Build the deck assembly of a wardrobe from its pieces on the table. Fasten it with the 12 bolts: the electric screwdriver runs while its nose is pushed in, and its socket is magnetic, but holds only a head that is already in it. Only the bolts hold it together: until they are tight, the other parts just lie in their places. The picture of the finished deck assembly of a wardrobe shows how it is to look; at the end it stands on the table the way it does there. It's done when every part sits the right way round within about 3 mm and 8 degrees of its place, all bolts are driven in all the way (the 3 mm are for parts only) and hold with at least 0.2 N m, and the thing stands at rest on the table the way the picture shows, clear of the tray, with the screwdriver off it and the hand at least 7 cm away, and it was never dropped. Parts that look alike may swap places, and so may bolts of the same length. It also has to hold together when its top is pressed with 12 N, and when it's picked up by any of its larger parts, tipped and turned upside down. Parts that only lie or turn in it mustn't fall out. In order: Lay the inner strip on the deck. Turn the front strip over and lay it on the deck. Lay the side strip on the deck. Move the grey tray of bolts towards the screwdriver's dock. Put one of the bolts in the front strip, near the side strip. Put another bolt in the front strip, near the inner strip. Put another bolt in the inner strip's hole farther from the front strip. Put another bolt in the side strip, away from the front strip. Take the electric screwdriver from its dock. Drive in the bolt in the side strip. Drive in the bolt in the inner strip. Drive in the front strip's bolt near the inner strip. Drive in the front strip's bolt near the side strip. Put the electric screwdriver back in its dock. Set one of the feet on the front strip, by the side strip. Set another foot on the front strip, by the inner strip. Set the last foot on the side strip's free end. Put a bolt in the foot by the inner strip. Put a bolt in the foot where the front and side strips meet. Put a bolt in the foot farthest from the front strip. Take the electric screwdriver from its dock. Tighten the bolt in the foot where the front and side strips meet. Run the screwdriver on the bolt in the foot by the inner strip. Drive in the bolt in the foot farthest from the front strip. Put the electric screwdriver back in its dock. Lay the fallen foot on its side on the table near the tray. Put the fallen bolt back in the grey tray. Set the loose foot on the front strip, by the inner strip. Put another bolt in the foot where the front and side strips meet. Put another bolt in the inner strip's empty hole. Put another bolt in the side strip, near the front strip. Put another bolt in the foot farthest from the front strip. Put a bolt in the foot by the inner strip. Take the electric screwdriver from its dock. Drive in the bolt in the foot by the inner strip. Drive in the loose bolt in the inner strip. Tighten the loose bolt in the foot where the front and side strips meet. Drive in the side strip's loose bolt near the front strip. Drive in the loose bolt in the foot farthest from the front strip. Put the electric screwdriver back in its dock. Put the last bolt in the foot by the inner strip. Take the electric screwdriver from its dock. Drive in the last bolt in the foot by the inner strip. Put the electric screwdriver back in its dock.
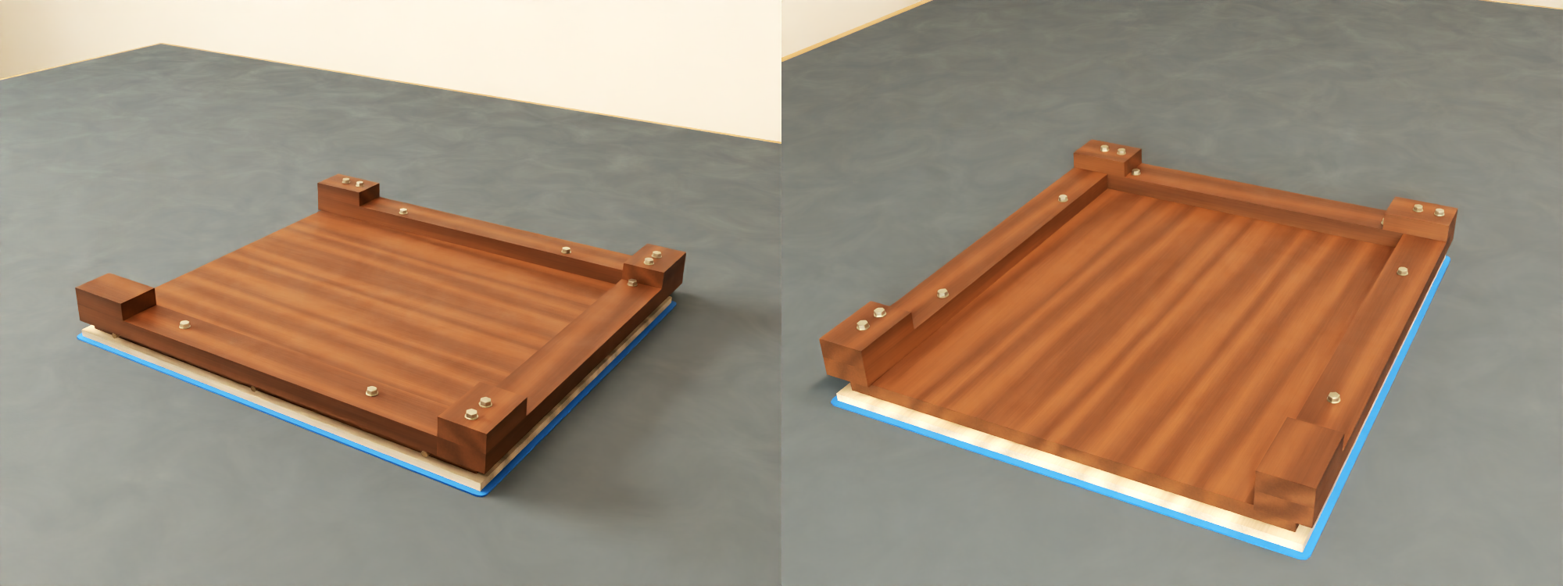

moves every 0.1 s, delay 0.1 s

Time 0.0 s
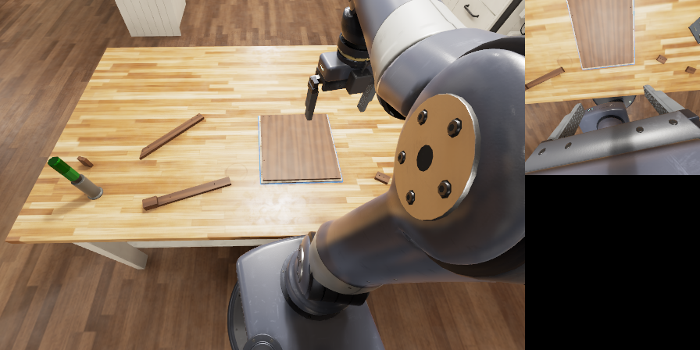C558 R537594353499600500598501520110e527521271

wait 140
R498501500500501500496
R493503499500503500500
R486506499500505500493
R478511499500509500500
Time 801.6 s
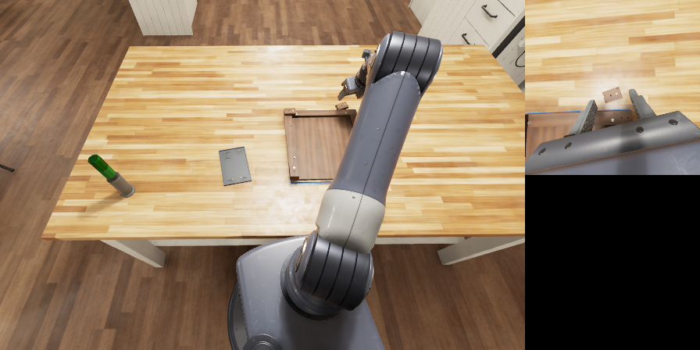C559 R584661438496590544598495520058e561563344

R498502501490534504500
R498502501492538502500
R498502500495538499495
R498501500498538496500
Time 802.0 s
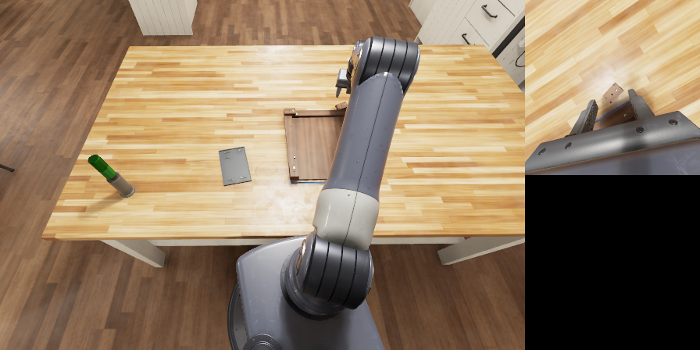C559 R583662439512595529595498468054e556567348

R498500501501538495500
R498499501505538493500
R500499501508536491500
R500498501509531492500
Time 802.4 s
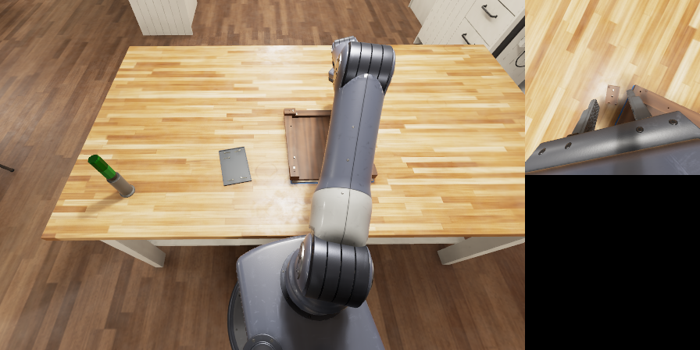C559 R583662439537591518557493418053e548573353

R499499502509526493503
R499499502508519494500
R500499501506512496500
R500499500503506498500
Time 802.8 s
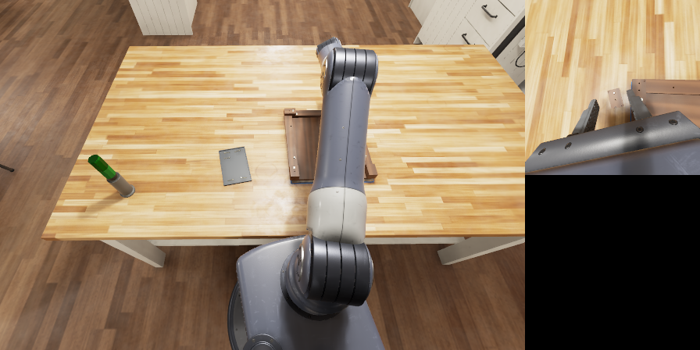C559 R583662440550586515529500404053e544576355

R500499499501501499503
R500499499500500500503
R500499499500500500495
hold
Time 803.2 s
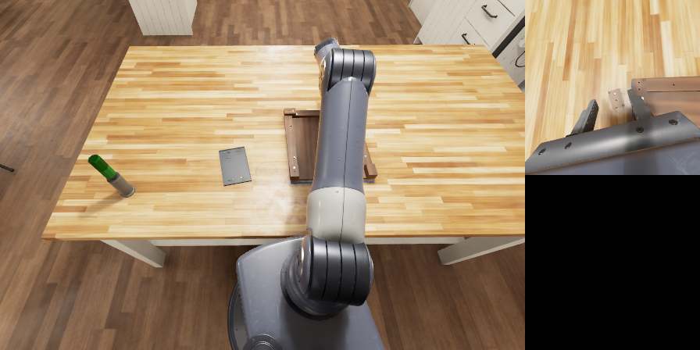C559 R583662440550585515528500404051e544576355

hold
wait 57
R501500499500500500492
R501503499
R501508499500499500494
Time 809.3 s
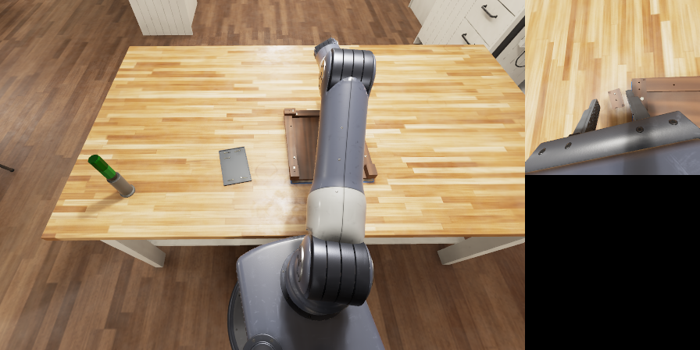C559 R583662440551585515528500404045e544577355

R502513500
R504516501500499500500
R504515502
R504513501
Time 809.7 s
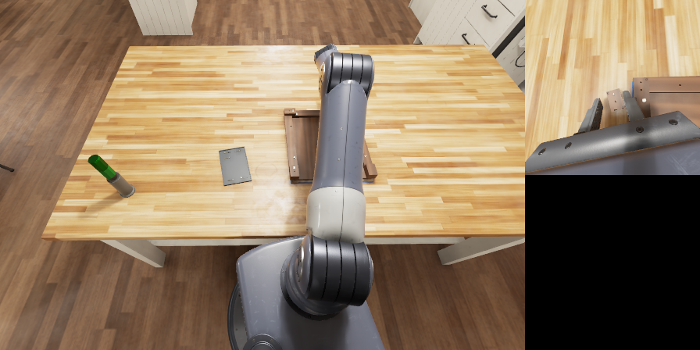C559 R584668441550585515529500404039e544580357

R504512500
R503510499
R502508499
R501504499
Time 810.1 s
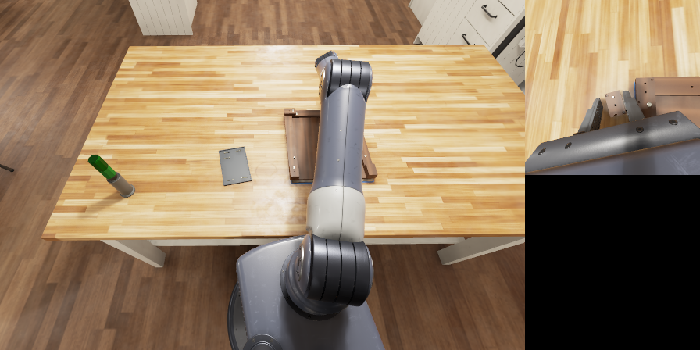C559 R585674441550585515529500404039e545584358

hold
hold
R500499499500499500479
hold
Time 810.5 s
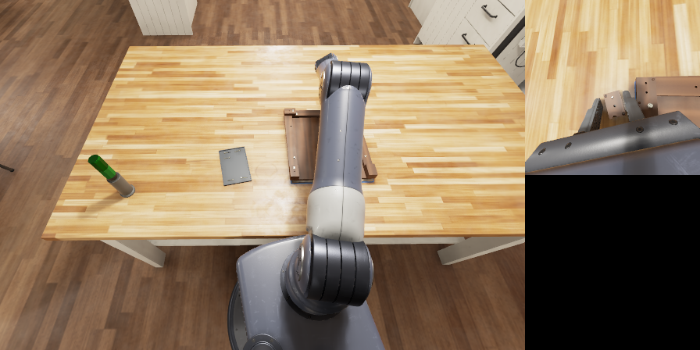C559 R586675441550585515529500404039e546585358

hold
hold
hold
hold
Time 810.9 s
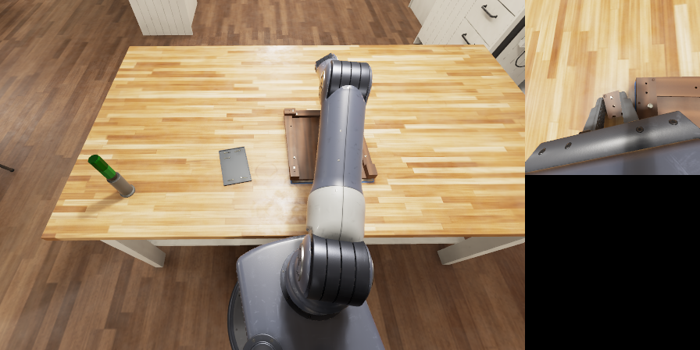C559 R586675441550585516530500405028e546585358

hold
hold
hold
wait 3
R500498500
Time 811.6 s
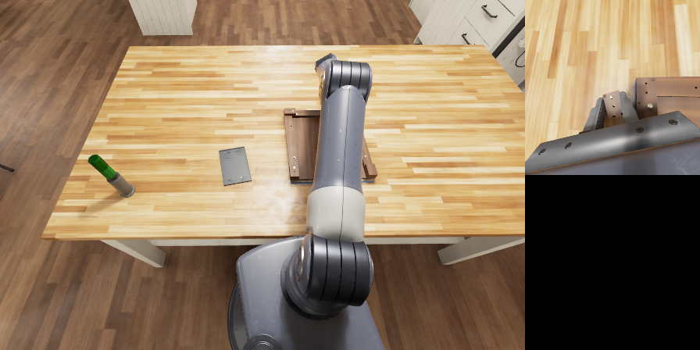C559 R586675441550585516530500405028e546585358

R500497499
R500496499
R499494499
R499493499
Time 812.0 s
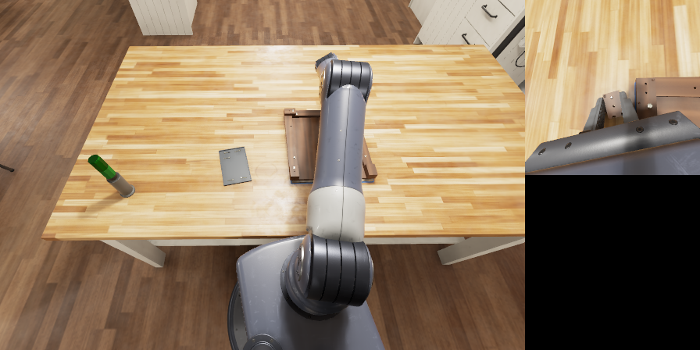C559 R586674441550585516530500405028e546584358

R499493499
R499493498
R499493498
R499493499
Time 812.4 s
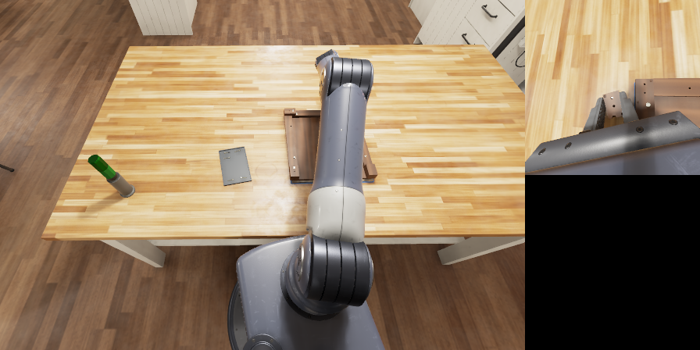C559 R585671441550585516530500405028e545582357

R499493499
R499495499
R499497499
hold
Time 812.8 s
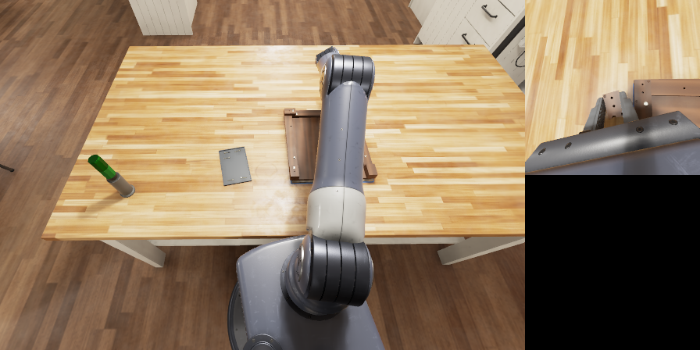C559 R585669441550585516530500405028e545580357

hold
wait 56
R500497500
R501493500
R501488499
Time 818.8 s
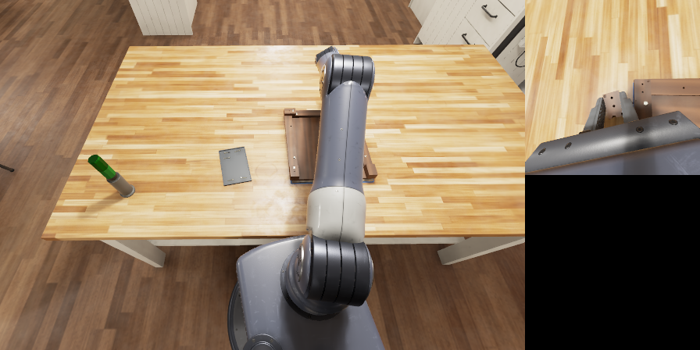C559 R585668441550585516530500405028e545580356

R500483498
R500480498
R500478499
R500482499
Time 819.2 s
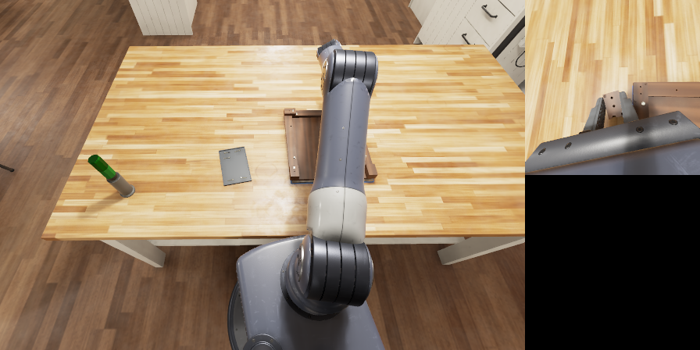C559 R585662441550585516530500405028e545576355

R500487499
R500493498
hold
hold
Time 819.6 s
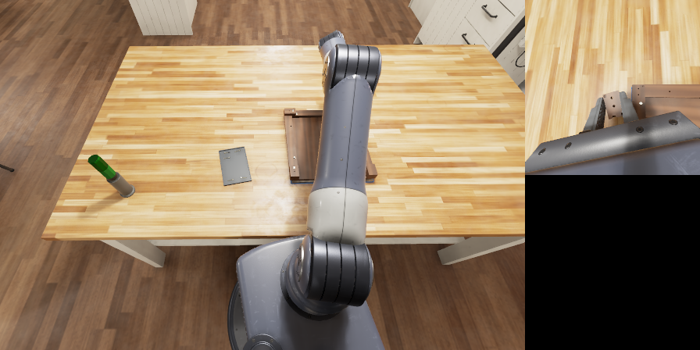C559 R585657441550585516530500405028e545574354

hold
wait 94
R497499499499499499500
R493499498496496498500
R486500496490491497500
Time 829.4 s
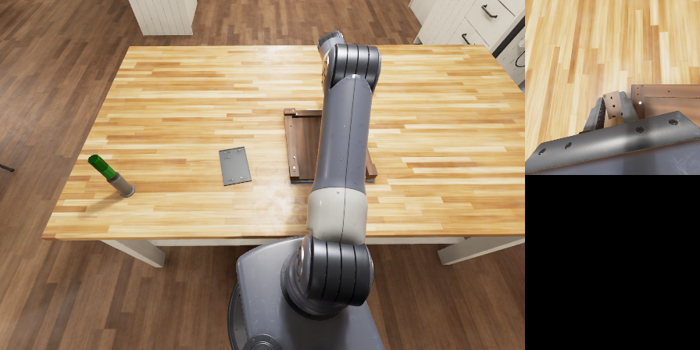C559 R584657440551585515532498405028e544573354

R479500492484486496500
R472500489479481495500
R467499485475477493500
R465499483472476492500
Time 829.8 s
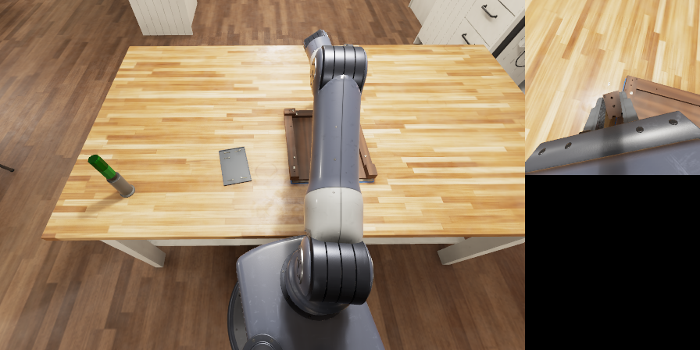C559 R572657436555583504556467424028e536575355

R463499484471475493500
R464500485471475493500
R465499485472474492500
R466498485472474492500
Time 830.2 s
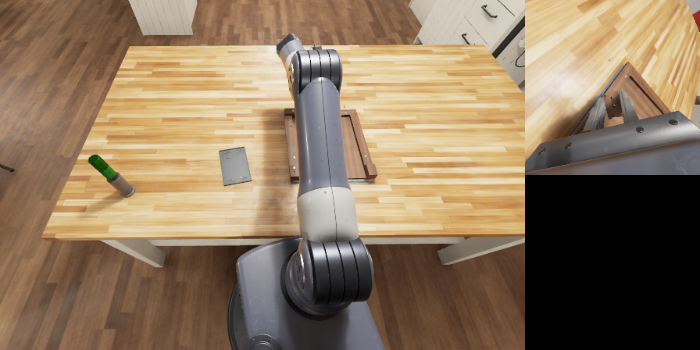C559 R558657430564577494570439464028e528577356

R466497485471475493500
R467498486472476493500
R466498487473475493500
R465498487472474492500
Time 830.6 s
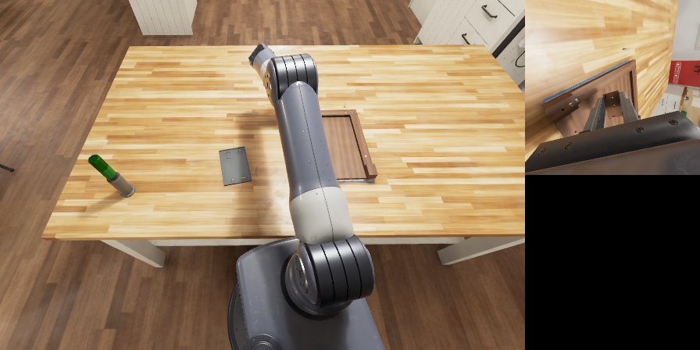C559 R541656423576564491564428528028e514580355

R466498488472475492500
R465499489472475493500
R465499489472475493500
R464504488472474493500
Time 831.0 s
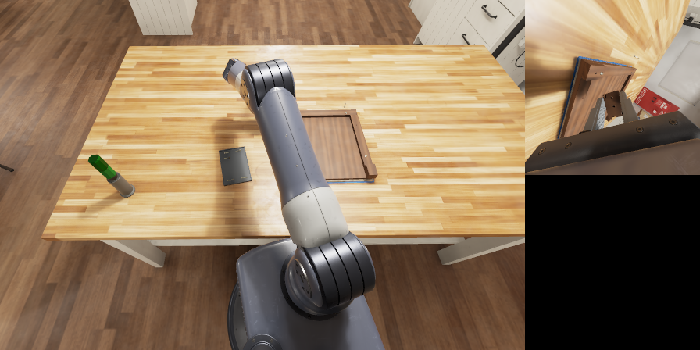C559 R528656419584554497540442571028e505581353

R464512489472474493500
R465519490472475492500
R469524491474476493500
R473526492478479495500
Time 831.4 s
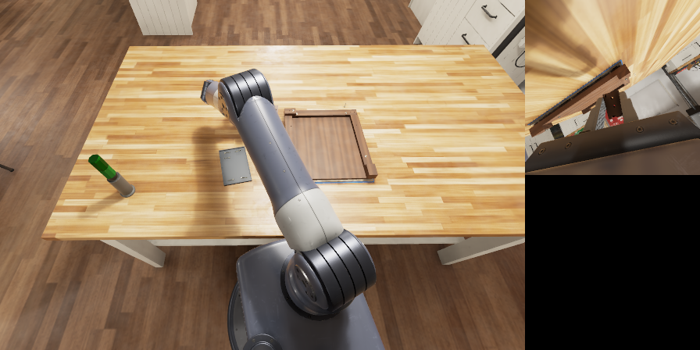C559 R512662415589545510501476597028e494585349

R478525494483484496500
R485521496489490497500
R493515498495495499500
R498509499
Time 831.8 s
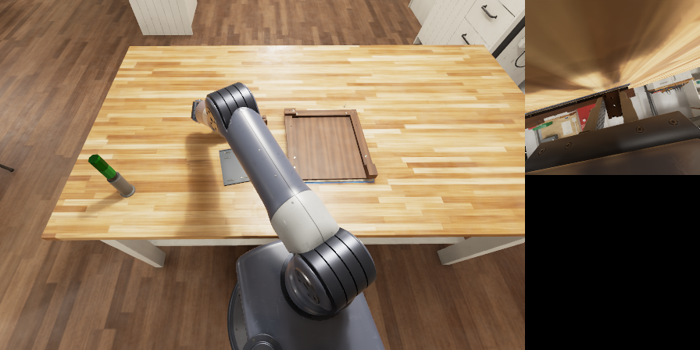C559 R503673412588543519479500598028e486593347

R500504499
R500502499500500500500
hold
hold
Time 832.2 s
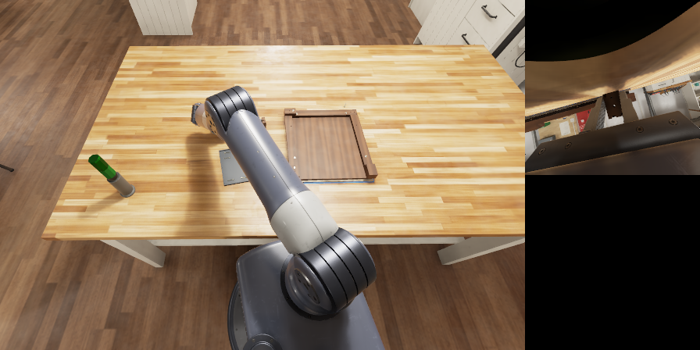C559 R503674412588543519479500598028e486594347

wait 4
R501499500
hold
hold
hold
R501500500
R501501500
R501501500
hold
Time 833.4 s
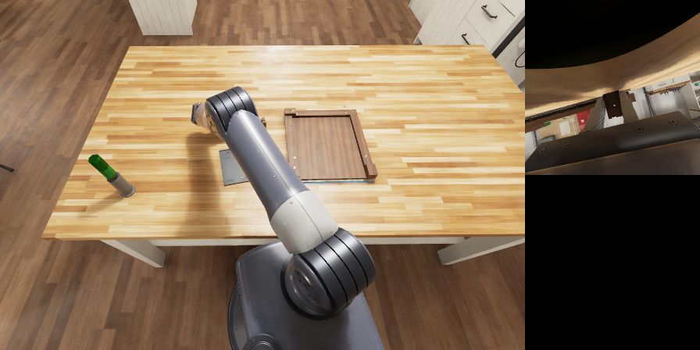C559 R503675413588543519479500598028e486594347

hold
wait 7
R501499499
hold
hold
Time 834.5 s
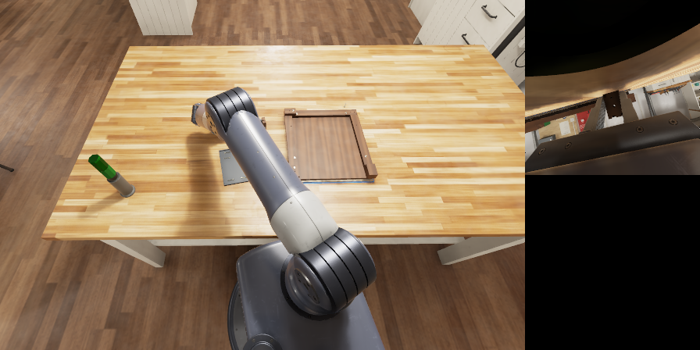C559 R503675413588543519479500598028e486595347

hold
hold
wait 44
R501499500499500500516
hold
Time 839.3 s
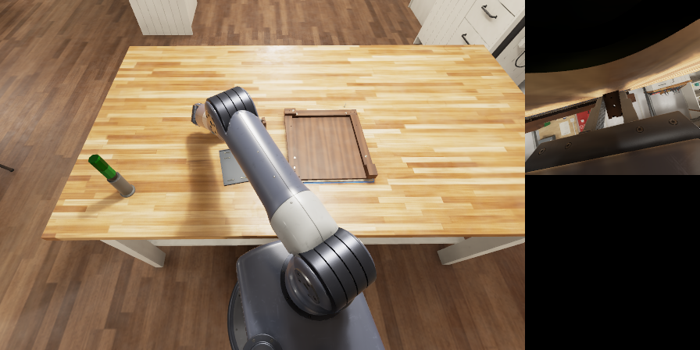C559 R503675413588543519479500598029e486594347

hold
hold
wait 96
R500496499
R499492499
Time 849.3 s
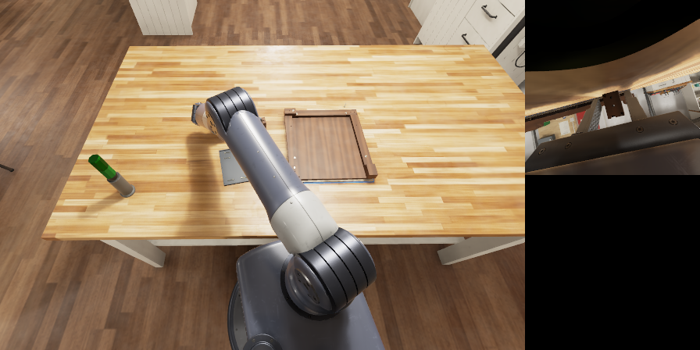C559 R503674413588543519479501598044e486594347

R498487498
R498483498500500500503
R499479499
R503478501500500501493
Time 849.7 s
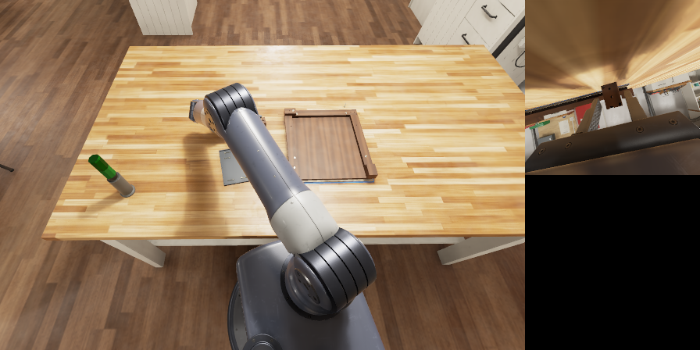C559 R502669412588543519479501598046e486591346

R512479503499500502500
R522483506499500503492
R532488509498500504500
R541492512497500505496
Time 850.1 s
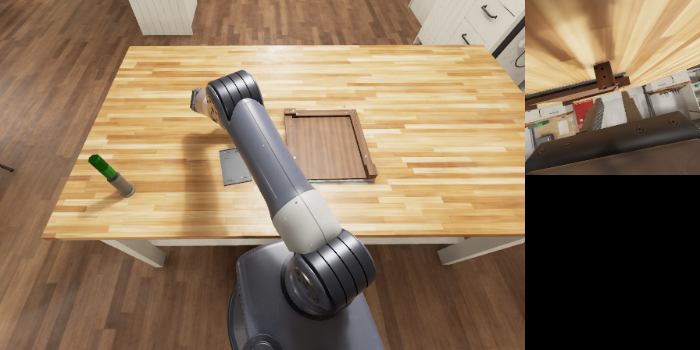C559 R507661414587545519479501598034e489582346

R546494514497499506500
R548495515498499506496
R549497515498499506500
R549498516498499506496
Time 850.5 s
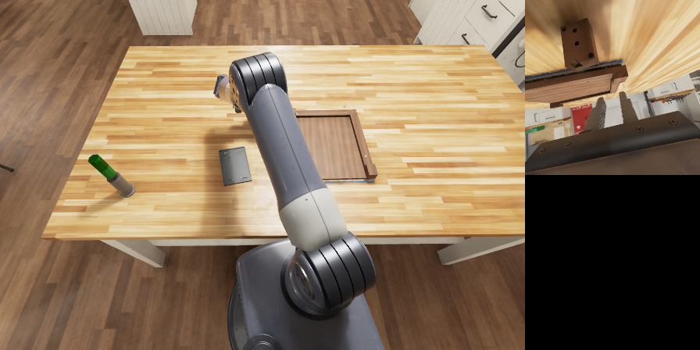C559 R528658421582554517478503597026e505573350

R549499517499499506500
R548500518500499505497
R548501517500498505500
R547502515500498505496
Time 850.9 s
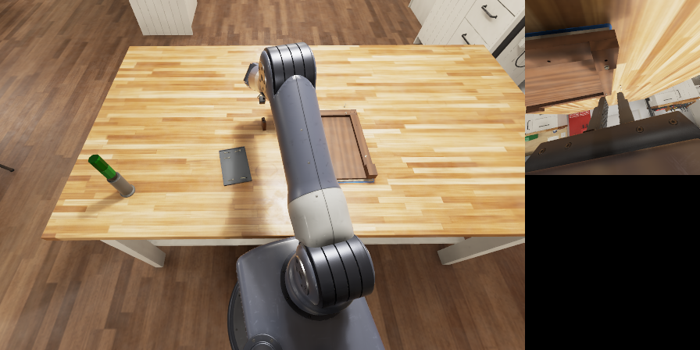C559 R546658428578560517476503597019e515572352

R547504514500498504500
R545507514501498503500
R540509512501498503500
R531509509501499503500
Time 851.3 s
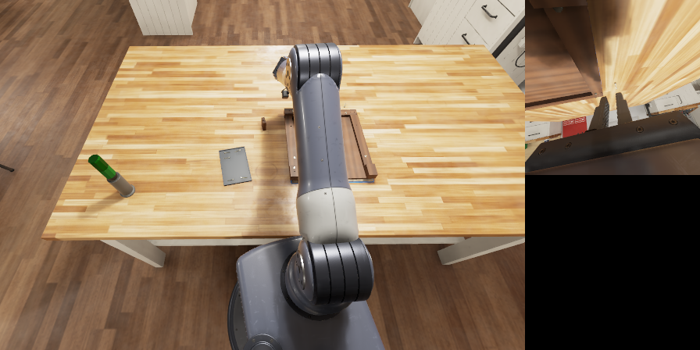C559 R567661435573565519473502596015e528574355

R521508505
R511505502
R504501501501499500500
hold
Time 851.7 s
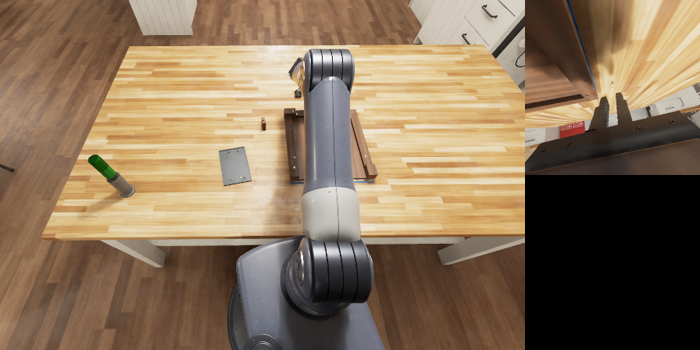C559 R577665438571567520472500596015e534577356

R500499499500500500500
hold
hold
hold
hold
R500499499
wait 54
R502501500
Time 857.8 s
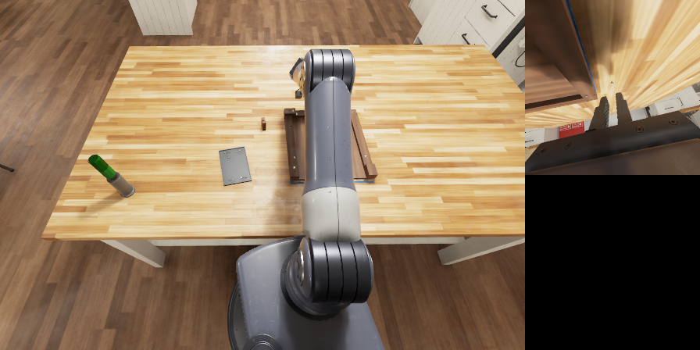C559 R577664438571567521472500596015e534577356

R504504500500500500503
R509507501
R513509503500500500495
R514511504
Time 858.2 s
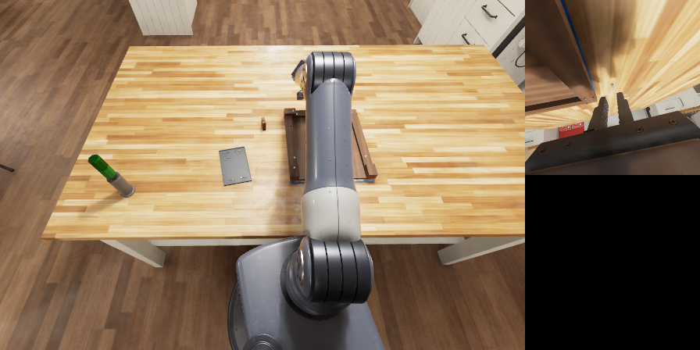C559 R579667439571567521472500596018e535579357

R512512503
R509510503
R507508502
R505507502
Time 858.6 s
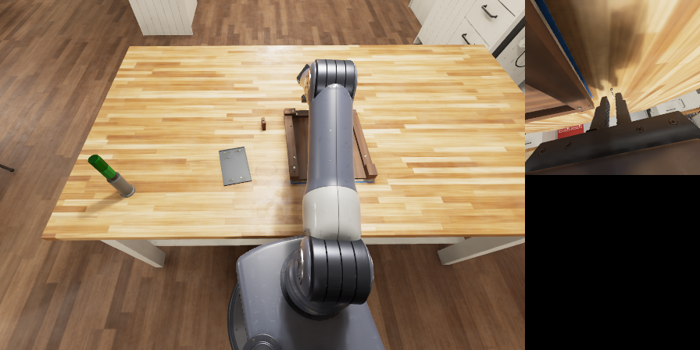C559 R584672441571567520472500596013e538585359

R504506501
R503505500
R502502500
R501500500
